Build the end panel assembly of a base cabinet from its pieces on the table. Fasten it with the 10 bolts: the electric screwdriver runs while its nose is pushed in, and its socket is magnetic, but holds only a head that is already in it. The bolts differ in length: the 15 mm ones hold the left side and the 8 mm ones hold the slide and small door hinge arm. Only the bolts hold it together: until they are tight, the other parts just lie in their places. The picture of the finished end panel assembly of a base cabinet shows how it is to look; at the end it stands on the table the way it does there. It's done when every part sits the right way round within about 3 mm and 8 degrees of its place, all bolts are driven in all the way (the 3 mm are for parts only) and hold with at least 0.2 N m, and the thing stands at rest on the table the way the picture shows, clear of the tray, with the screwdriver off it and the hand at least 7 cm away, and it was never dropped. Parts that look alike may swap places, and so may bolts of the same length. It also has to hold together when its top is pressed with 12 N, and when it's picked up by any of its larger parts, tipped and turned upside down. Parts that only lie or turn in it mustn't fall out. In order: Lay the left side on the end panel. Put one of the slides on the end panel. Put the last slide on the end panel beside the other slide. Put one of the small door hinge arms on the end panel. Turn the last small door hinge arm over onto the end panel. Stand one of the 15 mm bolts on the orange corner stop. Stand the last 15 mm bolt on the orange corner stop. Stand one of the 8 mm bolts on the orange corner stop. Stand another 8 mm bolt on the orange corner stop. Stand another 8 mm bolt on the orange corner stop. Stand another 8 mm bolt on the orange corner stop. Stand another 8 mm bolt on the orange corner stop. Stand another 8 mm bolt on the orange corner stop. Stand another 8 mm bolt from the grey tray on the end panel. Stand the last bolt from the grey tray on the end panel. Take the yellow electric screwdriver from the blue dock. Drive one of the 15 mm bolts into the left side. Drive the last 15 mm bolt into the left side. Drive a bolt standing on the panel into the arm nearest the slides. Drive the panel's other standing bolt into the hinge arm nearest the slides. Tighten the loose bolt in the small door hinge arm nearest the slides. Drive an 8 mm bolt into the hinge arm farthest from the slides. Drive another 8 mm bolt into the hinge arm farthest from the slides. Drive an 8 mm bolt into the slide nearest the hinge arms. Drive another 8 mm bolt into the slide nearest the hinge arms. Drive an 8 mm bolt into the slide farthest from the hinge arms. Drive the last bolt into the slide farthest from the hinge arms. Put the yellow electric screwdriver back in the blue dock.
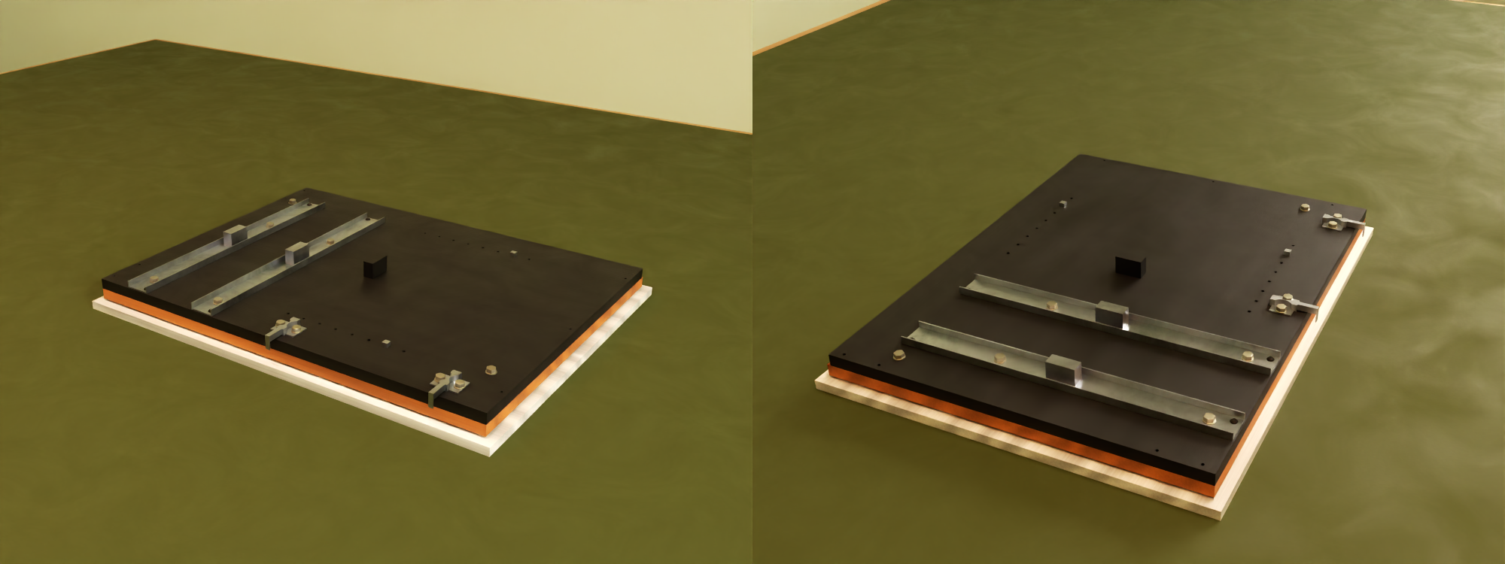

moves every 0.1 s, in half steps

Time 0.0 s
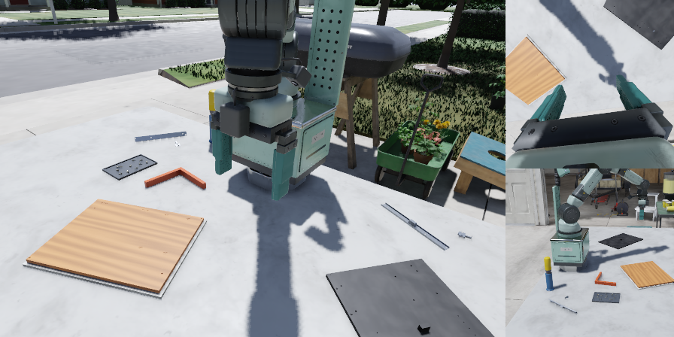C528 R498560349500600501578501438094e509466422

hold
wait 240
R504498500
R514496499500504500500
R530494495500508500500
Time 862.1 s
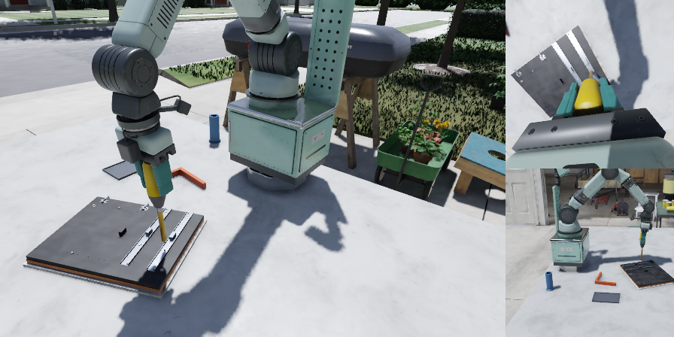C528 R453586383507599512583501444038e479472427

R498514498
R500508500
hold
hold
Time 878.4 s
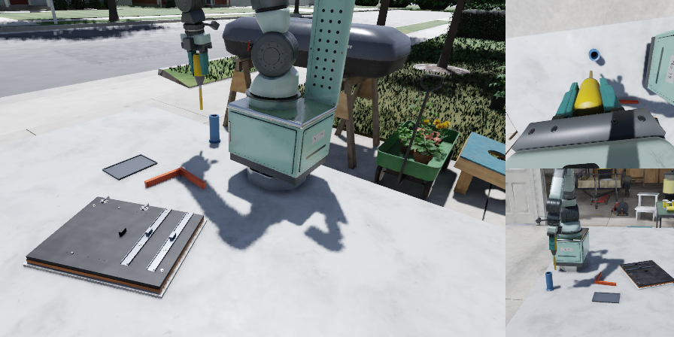C528 R457563538507599510583500444038e494447493

R553528534
R537536522
R523542513
R512546505
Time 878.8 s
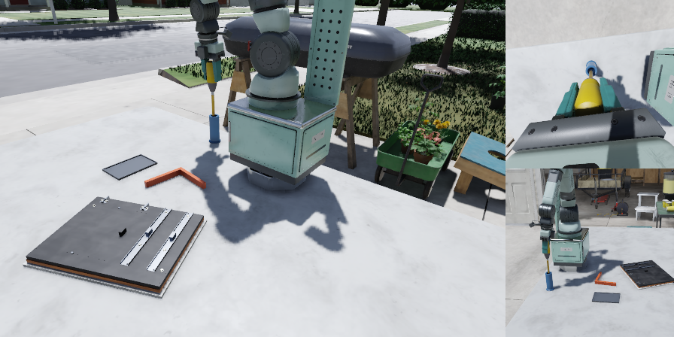C528 R466571544507599510583500444038e490449497

R506548502
R502548498
R500548496
R500550498
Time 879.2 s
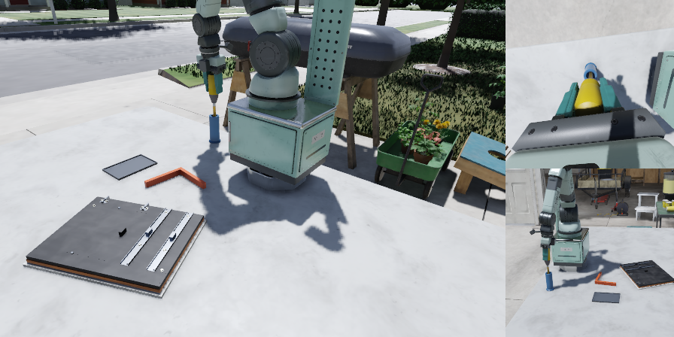C528 R466581544507599510583500444038e482453503

R500548498
R500542498
R498534500
R498522500
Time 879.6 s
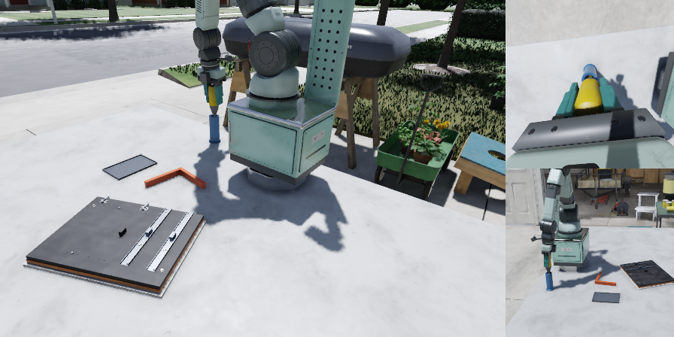C528 R466592543507599510583500444038e475458510

R500512502
R500504500
hold
hold
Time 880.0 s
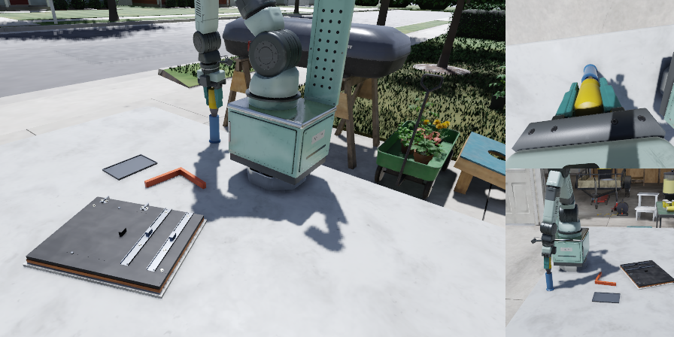C528 R466594543507599510583500444038e473460511

hold
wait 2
R500502502
R500504502
R500504502500502502500
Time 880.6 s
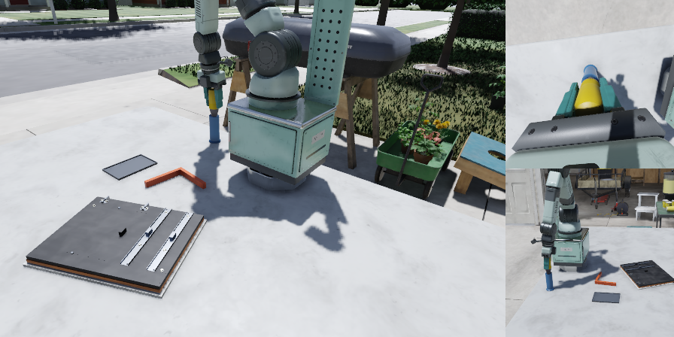C528 R466595544507599510583500444038e473460512

R498504502
R498504500500500500500
R500504500
R500504500
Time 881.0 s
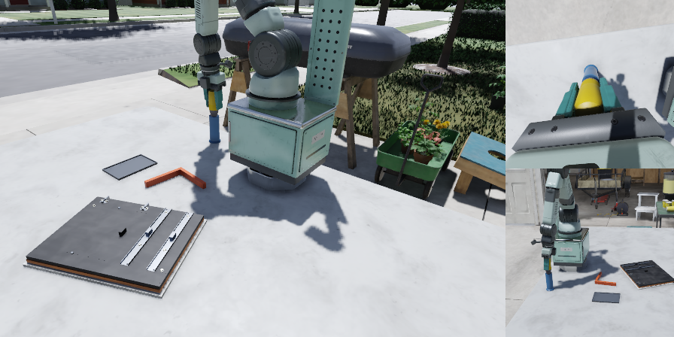C528 R466596544507599510582500443038e472461513

R500504500
R500498500
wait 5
R500500500500500500524
hold
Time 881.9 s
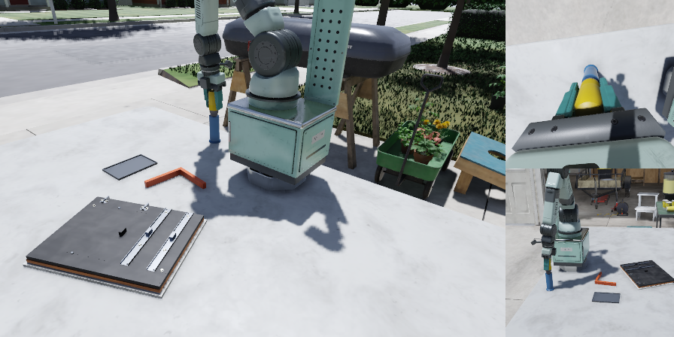C528 R466596544507599510582500443038e472461513

hold
hold
hold
hold
R500496500
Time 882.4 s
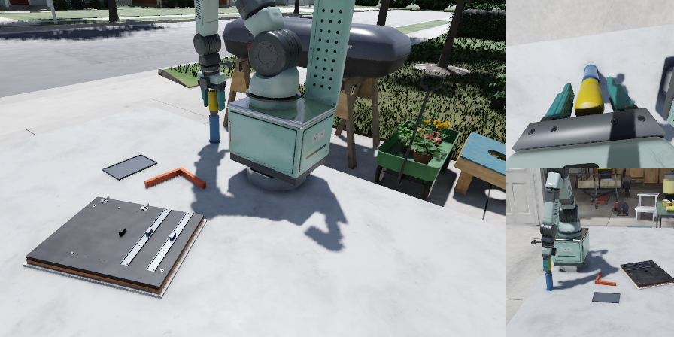C528 R466596544507599510582500443062e472461513

R500490500
R500480500
R500468500
R500456500
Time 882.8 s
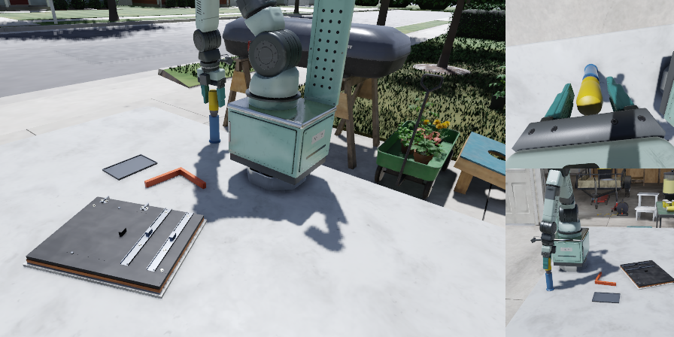C528 R466592544507599510582500443062e475458510

R502446500
R504440500
R504436500
R502438498
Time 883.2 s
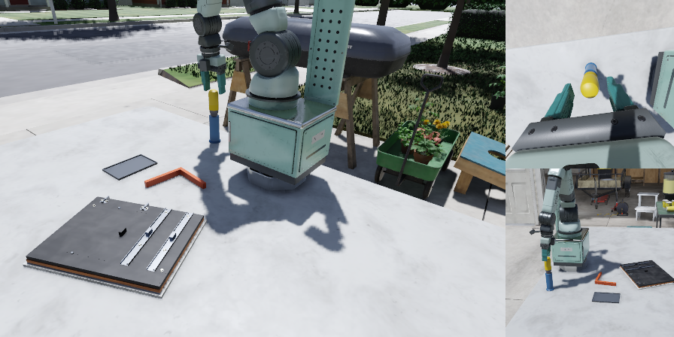C528 R467579544506599510582501443062e485451501

R500448496
R500458496
R498472500
R498484502
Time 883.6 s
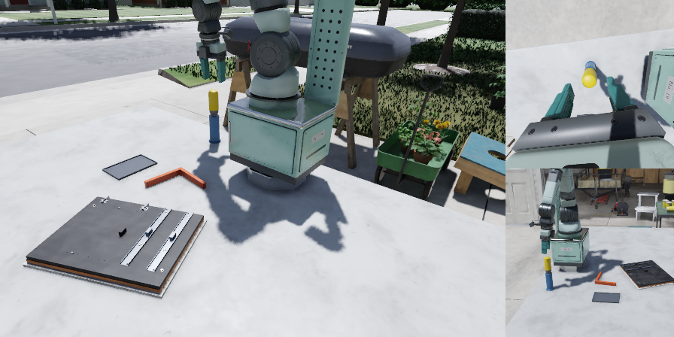C528 R467570543507599510582500443062e493448496

hold
R500498500
hold
hold
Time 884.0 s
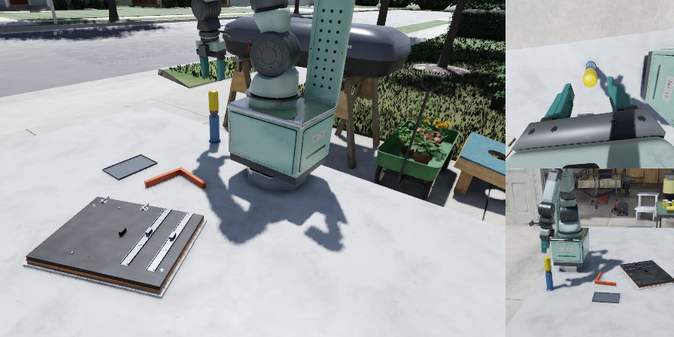C528 R466569544507599510582500443062e494448496

hold
hold
hold
hold
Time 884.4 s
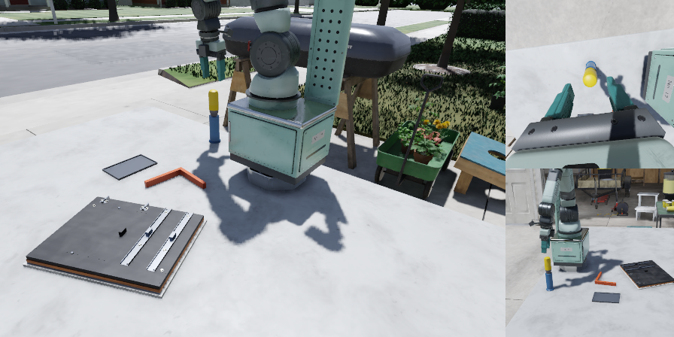C528 R466569544507599510582500443062e494448496

hold
hold
hold
hold
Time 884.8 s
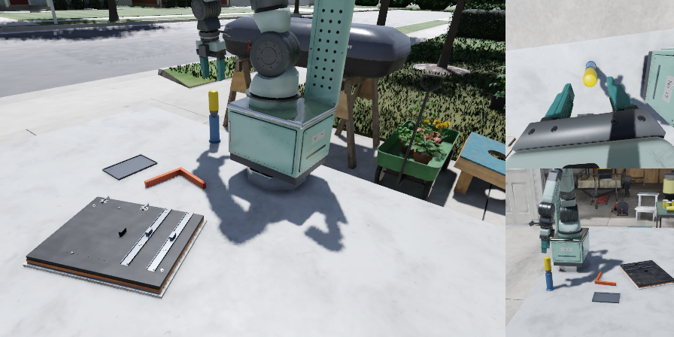C528 R466569544507599510582500443062e494448496

done
